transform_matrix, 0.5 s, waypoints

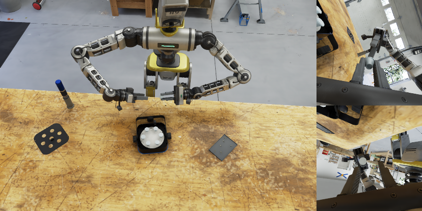R 318 -123 170, -32 85 -41, -73 -50 -46, 42. L 296 -15 153, 26 -96 7, -56 -9 83, 19. Base. Camera 1158 27 1245, -59 -5 -81, -8 100 0
right matrix: 0.600 -0.732 -0.322 0.318 -0.151 -0.499 0.853 -0.123 -0.785 -0.463 -0.410 0.170; gripper: 0.042
left matrix: 0.789 -0.556 0.260 0.296 0.256 -0.088 -0.963 -0.015 0.558 0.826 0.073 0.153; gripper: 0.019
base: 0.000 0.000 0.000

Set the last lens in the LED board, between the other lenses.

right matrix: 0.573 -0.753 -0.323 0.310 -0.104 -0.458 0.883 -0.101 -0.813 -0.473 -0.341 0.162
left matrix: 0.761 -0.565 0.318 0.298 0.450 0.106 -0.887 -0.065 0.467 0.818 0.335 0.149; gripper: 0.000
